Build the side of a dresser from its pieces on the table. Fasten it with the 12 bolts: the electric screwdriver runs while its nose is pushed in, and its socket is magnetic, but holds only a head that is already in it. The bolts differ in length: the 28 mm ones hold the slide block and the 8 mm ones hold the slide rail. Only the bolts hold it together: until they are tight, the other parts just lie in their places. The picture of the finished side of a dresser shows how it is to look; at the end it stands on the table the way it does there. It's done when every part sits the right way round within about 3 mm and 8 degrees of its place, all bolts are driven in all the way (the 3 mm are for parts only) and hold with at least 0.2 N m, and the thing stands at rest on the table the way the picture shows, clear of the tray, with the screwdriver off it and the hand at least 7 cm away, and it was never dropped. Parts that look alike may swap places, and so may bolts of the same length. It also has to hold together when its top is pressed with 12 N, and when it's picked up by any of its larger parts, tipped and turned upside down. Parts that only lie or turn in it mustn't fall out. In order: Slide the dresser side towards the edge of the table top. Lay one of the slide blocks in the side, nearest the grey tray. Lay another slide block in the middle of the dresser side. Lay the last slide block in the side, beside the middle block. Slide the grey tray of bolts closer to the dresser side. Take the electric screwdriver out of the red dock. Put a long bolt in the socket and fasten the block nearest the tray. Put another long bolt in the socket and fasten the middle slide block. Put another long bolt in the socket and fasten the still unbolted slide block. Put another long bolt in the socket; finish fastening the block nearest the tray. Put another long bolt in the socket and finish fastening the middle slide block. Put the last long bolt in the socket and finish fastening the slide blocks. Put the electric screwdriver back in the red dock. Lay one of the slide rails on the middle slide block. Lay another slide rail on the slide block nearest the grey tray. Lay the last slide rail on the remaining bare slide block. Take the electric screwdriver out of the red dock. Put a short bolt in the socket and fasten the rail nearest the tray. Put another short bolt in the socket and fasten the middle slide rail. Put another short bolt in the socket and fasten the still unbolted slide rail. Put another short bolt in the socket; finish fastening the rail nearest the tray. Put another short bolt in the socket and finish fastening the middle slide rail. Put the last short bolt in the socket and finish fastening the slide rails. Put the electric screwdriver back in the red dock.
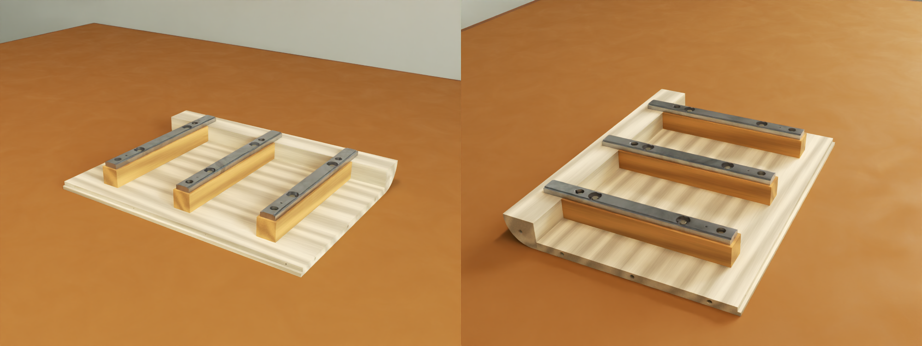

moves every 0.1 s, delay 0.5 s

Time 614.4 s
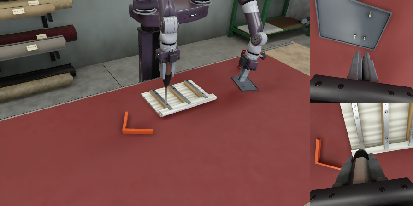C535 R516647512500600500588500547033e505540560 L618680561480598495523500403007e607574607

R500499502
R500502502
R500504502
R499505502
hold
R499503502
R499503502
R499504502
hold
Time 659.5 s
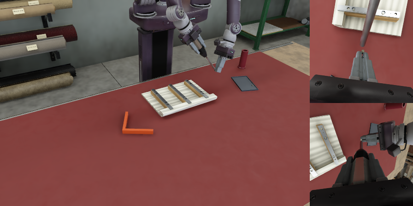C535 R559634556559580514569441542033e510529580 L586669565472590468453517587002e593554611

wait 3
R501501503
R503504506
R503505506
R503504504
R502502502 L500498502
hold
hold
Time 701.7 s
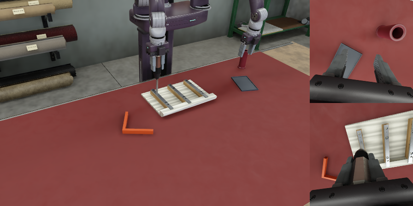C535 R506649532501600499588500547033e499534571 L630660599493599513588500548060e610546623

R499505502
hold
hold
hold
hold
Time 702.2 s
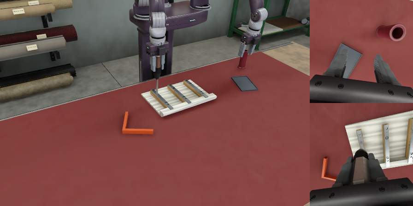C535 R506649533501600499588500547034e499534571 L630660599493599513588500548060e610546623

Re499509504
R498505502501500499500
R493504501502500495500
R488504499504500490500
R484505496506500487500
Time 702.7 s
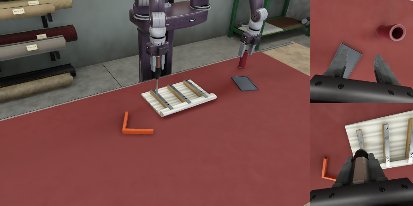C535 R506649533501600499588500547034e499534571 L630660599493599513588500548060e610546623

R483506494506500486500
R484507495505501487500
R487506497504501489500
R493505499502500494500
R498502500500500498500
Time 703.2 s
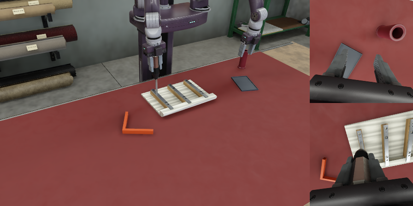C535 R502649531512599503587488547033e491537570 L629660598493599513588500548060e609547623

R499499500
R498495500
R495489500
R494483499
R497478500
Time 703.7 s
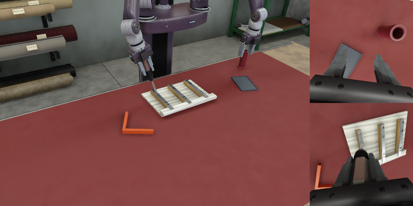C535 R495651529532594510583467546033e482542566 L630660599493599513588500548060e609547624

R501476501
R502474502
R501473501
R500478501
R499485501
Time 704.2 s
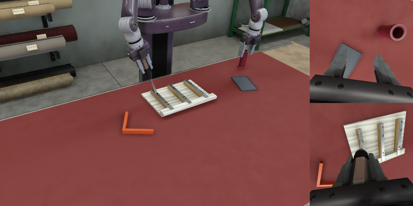C535 R493645528532594510583467546033e481538569 L630660598493599513588500548060e609547624

R499492501
hold
hold
hold
hold
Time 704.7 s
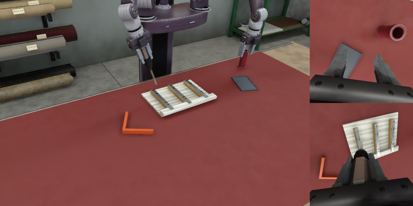C535 R494633528531594510583468546033e482533574 L630660598493599513588500548060e609547624

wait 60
R506495506500500501500
R515491513500500502500
R525490521499500503500
R534492527498500504500
R538492531498500505500
R539490531499500505500
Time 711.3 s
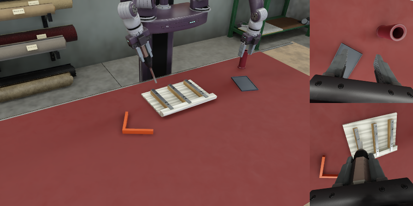C535 R494633528531594510583468546033e483532575 L630660598493599513588500548060e609547624

R538489531499500505500
R538489531499500504500
R538488532499500504500
R538488532499500504500
R538489531499500505500
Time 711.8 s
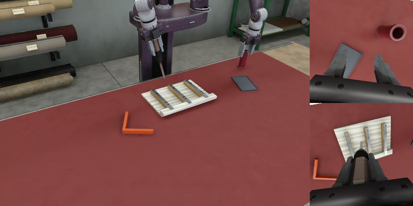C535 R510629540523597507585476546033e494523587 L630660599493599513588500548060e609547624

R540490530499500505500
R540491530499499504500
R538490531499499504500
R534490530499500504500
R531491528499500504500
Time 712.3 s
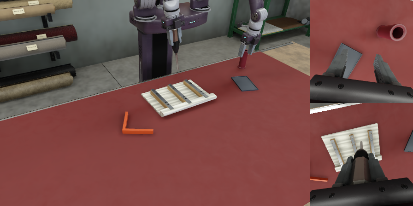C535 R531624557513599504587486547033e503518601 L630660599493599513588500548060e609547624

R524492522499500503500
R516493516
R508496509500500501500
hold
hold
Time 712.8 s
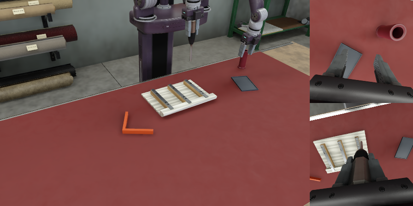C535 R552620572503600501588497547033e511518608 L630660599493599513588500548060e609547624

hold
hold
B500502500
B500508500
B500517500
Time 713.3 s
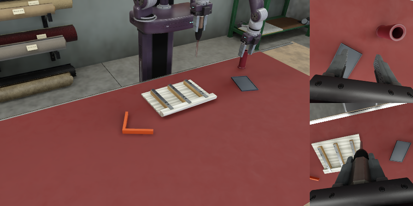C535 R558618578500600500588500547033e513518610 L630660599493599513588500548060e609547624

B500528500
B500538500
B500547501
L501500502 B500554501
B500560500
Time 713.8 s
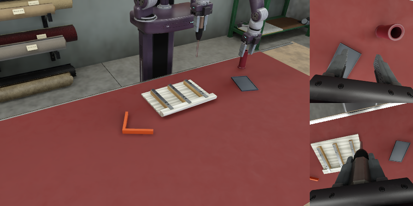C535 R561618580501600501588499547033e516518611 L633660601494599513588500548060e612547625

B501564500
B501567501
B500567501
B500566500
B500564500
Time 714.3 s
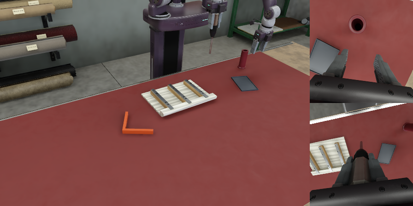C535 R584618592500600500588499548033e539518624 L656660613493599513588500548060e635547638

B500560501
R498498500 B500553501
B500546500
B500537500
B500528500
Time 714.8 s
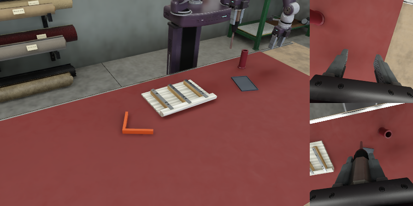C535 R617618609500600500588500548033e571518641 L688660630493599512588500548060e667547655

B500517500
B500507500
hold
hold
hold
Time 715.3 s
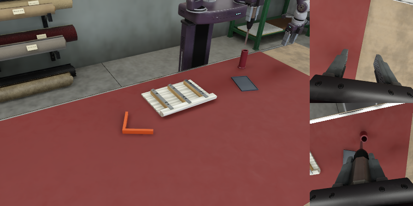C535 R637618620500600500588500548033e592518652 L709660641493599512588500548060e687547666

hold
hold
hold
hold
hold
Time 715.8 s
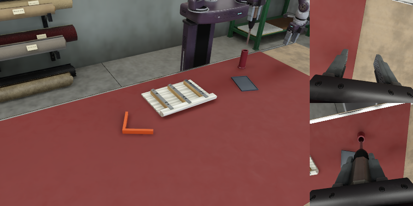C535 R638618621500600500588499548033e593518652 L710660642493599513588500548060e689547667

hold
hold
R498502501
R497508502
R496508502
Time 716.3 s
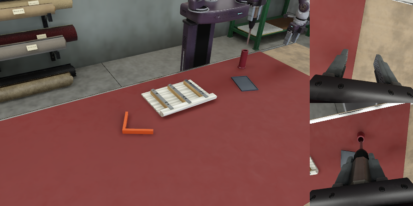C535 R638618621500600500588500548033e593518652 L710660642493599513588500548060e689547667

R498503501
hold
hold
hold
hold
hold
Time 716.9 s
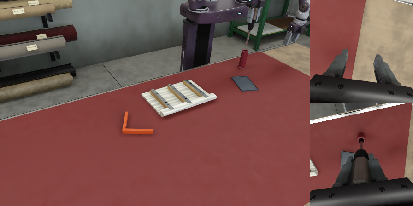C535 R638621621500600500588500548033e594518652 L710660642493599513588500548060e689547667

hold
R498500501499501500500
R499509500
R500517500
R500518500
R499515500
R498515501
R498518501
R499523501
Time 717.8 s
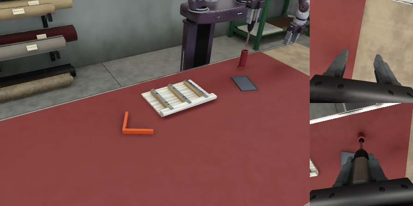C535 R638624621500600500588500547033e597520650 L710660642493599512588500548060e689547667

R499529501
R499531500
R499530500
R499525501
R499518501
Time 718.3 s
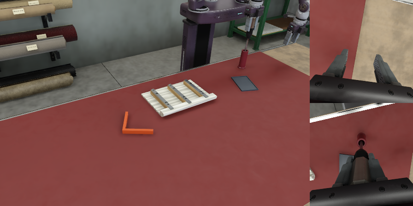C535 R638635621500600499588500547033e603525646 L710660642493599512588500548060e689547667

R499509501
hold
R499499500
hold
hold
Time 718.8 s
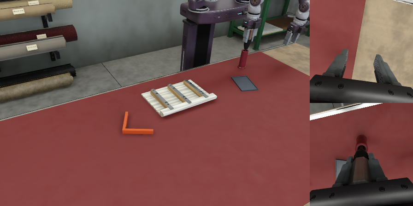C535 R638652621500600499588500547033e611533640 L710660642493599513588500548060e689547667

hold
R499500499
hold
hold
hold
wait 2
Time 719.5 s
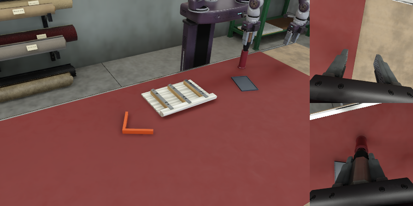C535 R638653621500600500588500547033e612534640 L710660642493599512588500548060e689547667

R499498499499500499500
hold
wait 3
Re498502502
hold
R499499499
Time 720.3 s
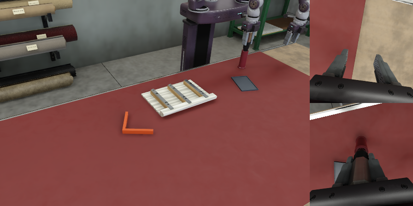C535 R638653621501600500588499547033e611534639 L710660642493599513588500548060e689547667

hold
hold
hold
hold
hold
hold
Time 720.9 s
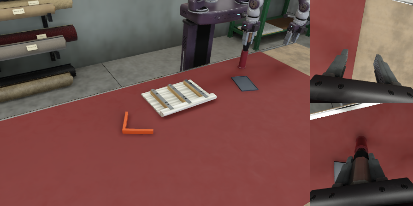C535 R638653621501600500588499547033e611534640 L710660642493599512588500548060e689547667

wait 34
R499500499499500500529
R499500500
R499498501
R499488500
R500476499
R499465500
R499459500
R499460501
R498465502501500500500
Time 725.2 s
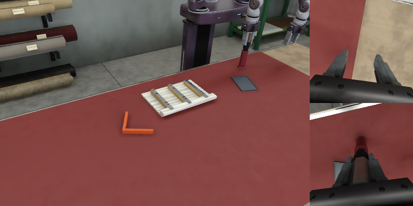C535 R638652621500600500588500547048e610533641 L710660642493599513588500548060e689547667

R498474502
R499482501
R499490501
hold
hold
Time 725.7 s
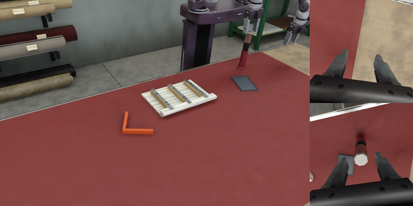C535 R638631621502600499588499547062e599523648 L710660642493599513588500548060e689547667

hold
hold
hold
hold
hold
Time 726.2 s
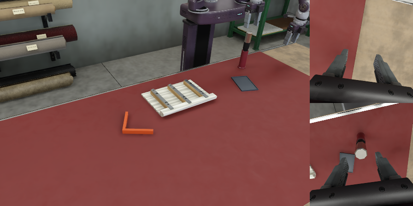C535 R638627621501600500588499547062e597521650 L710660642493599513588500548060e689547667

hold
hold
hold
hold
hold
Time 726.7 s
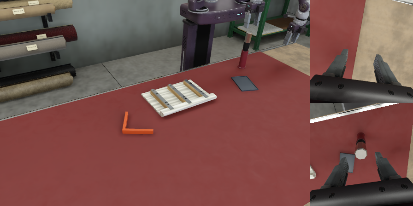C535 R638627621501600500588499547062e597521650 L710660642493599513588500548060e689547667

hold
hold
hold
hold
hold
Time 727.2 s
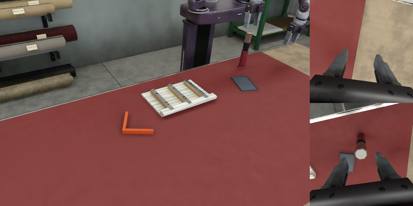C535 R638627621501600500588499547062e597521650 L710660642493599513588500548060e689547667

done
